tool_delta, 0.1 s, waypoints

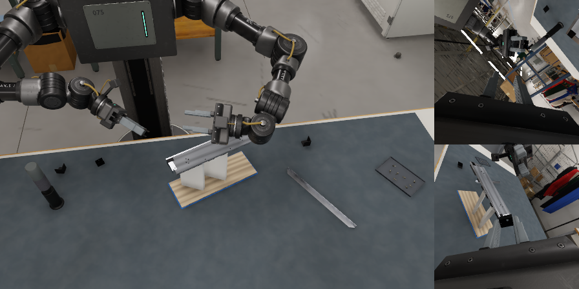R -226 828 706, 85 38 -37, 2 -73 -69, 27. L -79 759 686, -99 -5 11, -12 55 -83, 33. Base. Camera 1099, 0 78 62, 100 -1 0

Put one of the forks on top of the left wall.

R540528494482523488497 L508484535513513506500
